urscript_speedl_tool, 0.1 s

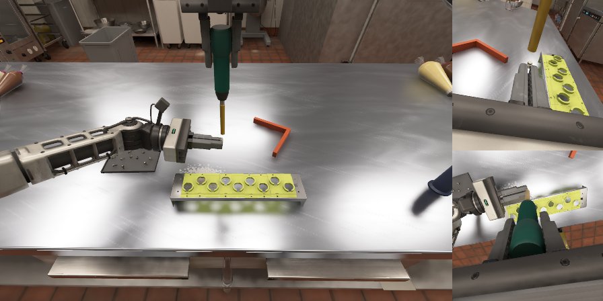R -8 135 365, 0 100 1, 100 0 0, 34. L -20 337 364, 99 13 0, 0 0 -100, 2. Base. Head 0 45. Camera 435, 0 71 71, 100 0 0

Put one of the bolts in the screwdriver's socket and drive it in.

speedl(in_tool([-0.004, -0.003, 0.005, 0.00, 0.00, 0.00]), a=5) # right
rq_move(198) # right
speedl(in_tool([0.000, 0.000, 0.000, 0.00, 0.00, 0.00]), a=5) # left
rq_move(244) # left
set_base([0.000, 0.000, 0.00])
set_head([0.00, 0.00])
